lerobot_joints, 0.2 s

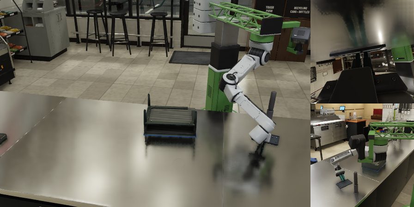R joints 65 80 -110 82 135 -96 60, 684 -152 27, -56 64 -53, -75 -66 0, 11. Torso joints 353. Base. Camera 1852 -1168 965, -85 26 -45, 30 95 -1
{"j1.pos": 65.4, "j2.pos": 80.1, "j3.pos": -110.3, "j4.pos": 81.6, "j5.pos": 134.8, "j6.pos": -96.1, "j7.pos": 60.2, "grip.pos": 12, "t1.pos": 353.3, "forward.pos": 0.0, "left.pos": 0.0, "turn_left.pos": 0.0}

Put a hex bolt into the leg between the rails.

{"j1.pos": 65.5, "j2.pos": 79.5, "j3.pos": -110.6, "j4.pos": 81.6, "j5.pos": 134.3, "j6.pos": -95.6, "j7.pos": 60.2, "grip.pos": 12, "t1.pos": 353.3, "forward.pos": 0.1, "left.pos": 0.0, "turn_left.pos": 0.0}
